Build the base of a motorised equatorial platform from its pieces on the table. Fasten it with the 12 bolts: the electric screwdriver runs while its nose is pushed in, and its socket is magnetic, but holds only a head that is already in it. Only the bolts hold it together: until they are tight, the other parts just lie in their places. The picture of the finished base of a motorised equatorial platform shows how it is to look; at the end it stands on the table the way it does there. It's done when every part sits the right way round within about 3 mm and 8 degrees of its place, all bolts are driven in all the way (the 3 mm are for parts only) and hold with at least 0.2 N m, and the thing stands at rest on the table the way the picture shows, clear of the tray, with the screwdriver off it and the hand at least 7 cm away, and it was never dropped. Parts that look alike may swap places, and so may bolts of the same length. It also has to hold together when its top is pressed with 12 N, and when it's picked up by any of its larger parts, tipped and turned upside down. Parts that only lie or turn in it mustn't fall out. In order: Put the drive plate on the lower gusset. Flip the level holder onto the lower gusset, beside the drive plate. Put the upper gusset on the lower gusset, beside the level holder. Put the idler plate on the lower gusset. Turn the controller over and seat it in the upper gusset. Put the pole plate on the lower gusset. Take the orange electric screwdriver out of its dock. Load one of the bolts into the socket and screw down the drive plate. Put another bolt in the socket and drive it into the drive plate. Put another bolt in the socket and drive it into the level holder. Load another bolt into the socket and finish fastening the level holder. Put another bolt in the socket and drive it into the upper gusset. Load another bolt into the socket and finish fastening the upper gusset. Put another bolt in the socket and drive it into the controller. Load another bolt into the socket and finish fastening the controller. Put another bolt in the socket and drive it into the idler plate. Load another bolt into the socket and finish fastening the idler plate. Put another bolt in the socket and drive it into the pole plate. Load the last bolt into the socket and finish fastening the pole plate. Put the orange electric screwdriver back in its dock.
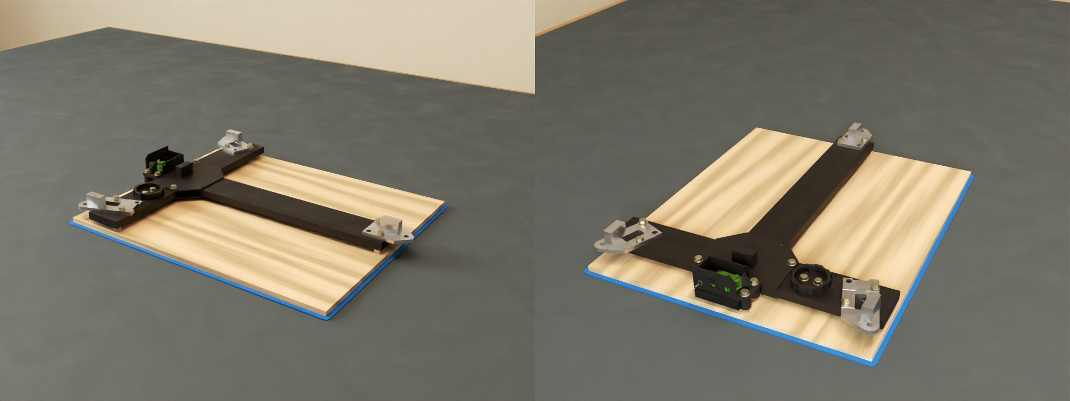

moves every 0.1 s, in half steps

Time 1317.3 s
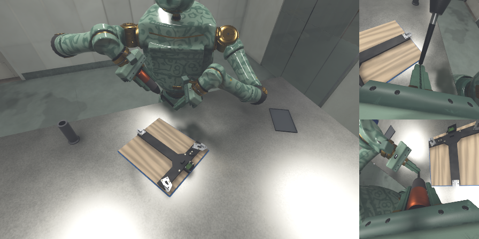C547 R473608396557582503460532414035e382585430 L494639397432573496494500600002e590637418

R502500499457440495500
R502498499458442497500
R502498499457442495500
R502498499457440495500
R502498499472462497500
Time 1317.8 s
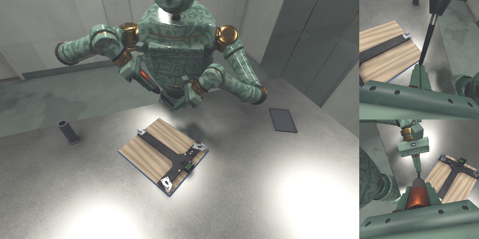C547 R472608395558582504513496401035e384592427 L494639397432573496494500600001e590637418

R502498501504508499500
R503498503529542500500
R501496504540556502500 L499498502
R501496504542558501500
R501498504542558501500
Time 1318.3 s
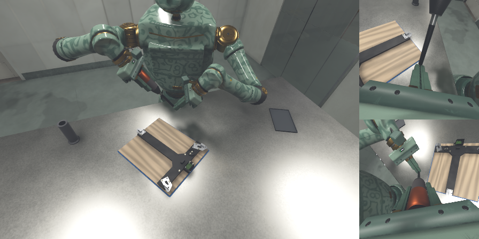C547 R473608396557582504471524407035e383588428 L494639397431573496494500600001e590638418

R501498504532546502500
hold
hold
R500498500498498499500
hold
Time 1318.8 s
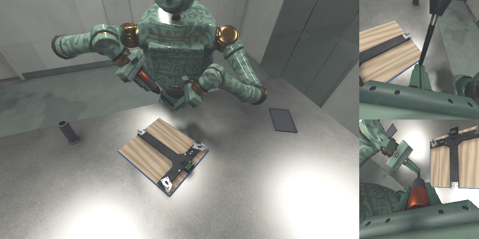C547 R473608396558582504459533415035e382586429 L494639397432573496494500600002e590637418

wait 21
L499500502500500500520
hold
hold
R501496502
hold
